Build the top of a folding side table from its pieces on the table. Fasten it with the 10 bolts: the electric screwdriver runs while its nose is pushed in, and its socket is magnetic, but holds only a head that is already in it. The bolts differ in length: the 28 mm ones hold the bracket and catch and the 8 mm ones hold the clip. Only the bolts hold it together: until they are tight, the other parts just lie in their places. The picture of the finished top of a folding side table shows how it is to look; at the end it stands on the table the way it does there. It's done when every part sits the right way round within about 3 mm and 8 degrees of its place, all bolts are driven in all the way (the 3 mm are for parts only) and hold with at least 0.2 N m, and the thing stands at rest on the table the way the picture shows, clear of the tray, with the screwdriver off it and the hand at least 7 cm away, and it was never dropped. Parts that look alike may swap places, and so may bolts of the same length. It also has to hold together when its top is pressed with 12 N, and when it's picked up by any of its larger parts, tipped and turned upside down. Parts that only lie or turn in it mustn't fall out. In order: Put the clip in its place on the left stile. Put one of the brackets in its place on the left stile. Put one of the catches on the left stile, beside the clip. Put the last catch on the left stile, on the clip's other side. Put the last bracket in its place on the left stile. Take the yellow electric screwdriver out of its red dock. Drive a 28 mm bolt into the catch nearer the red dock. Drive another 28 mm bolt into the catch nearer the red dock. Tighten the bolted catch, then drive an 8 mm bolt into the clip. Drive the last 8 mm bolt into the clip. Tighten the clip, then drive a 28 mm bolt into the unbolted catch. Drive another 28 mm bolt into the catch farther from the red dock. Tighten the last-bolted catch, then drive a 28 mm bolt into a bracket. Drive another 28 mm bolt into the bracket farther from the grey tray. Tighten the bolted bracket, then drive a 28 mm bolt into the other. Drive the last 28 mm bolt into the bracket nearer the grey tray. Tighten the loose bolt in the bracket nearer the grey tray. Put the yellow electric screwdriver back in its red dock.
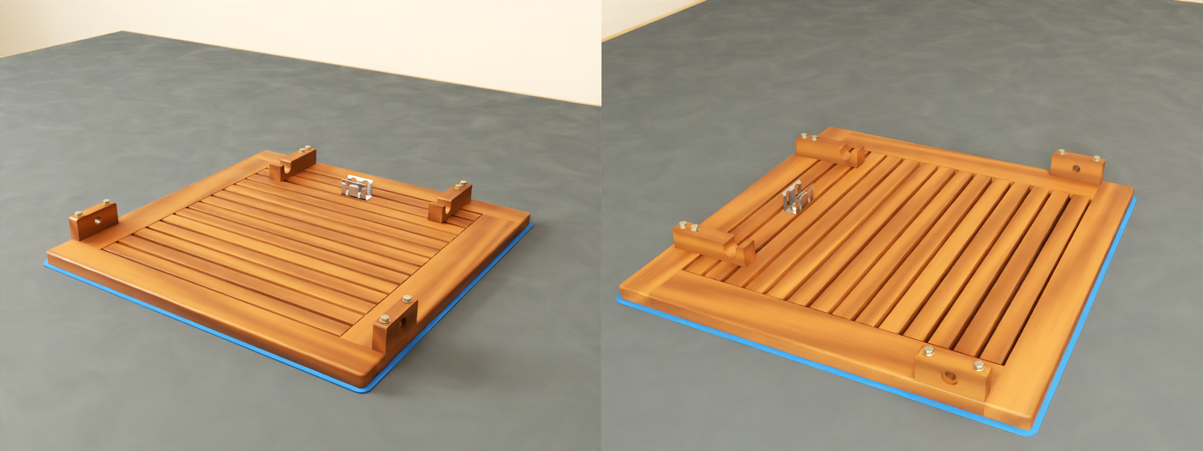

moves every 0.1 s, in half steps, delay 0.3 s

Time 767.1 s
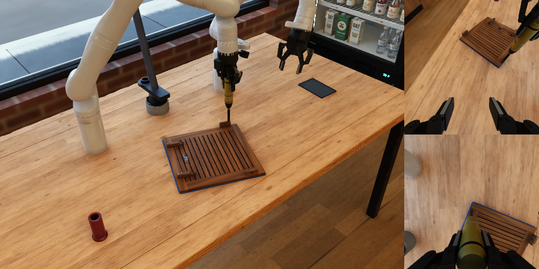C537 R517700591501600500561499421033e445591571 L578694608473586457416501555061e562589703

R498512499
hold
hold
hold
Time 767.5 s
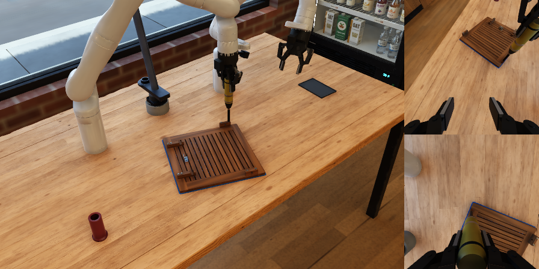C537 R517700591501600500561499421033e445591571 L578694608473586457416501555061e562589703

R498512499
hold
hold
hold
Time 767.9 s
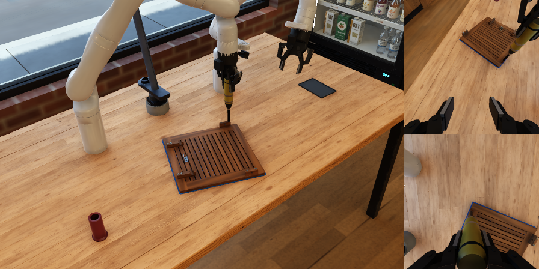C537 R517700591501600500561499421033e445591571 L578694608473586457416501555061e562589703

hold
R500512500
hold
hold
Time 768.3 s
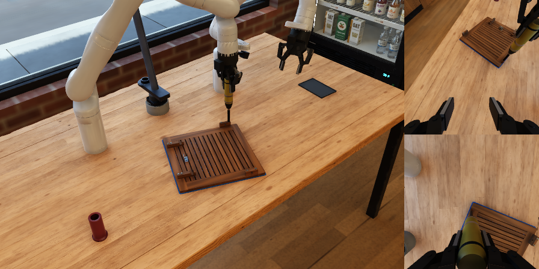C537 R517701591501600500561499421033e445591571 L578694608473586457416501555061e562589703

hold
hold
hold
hold
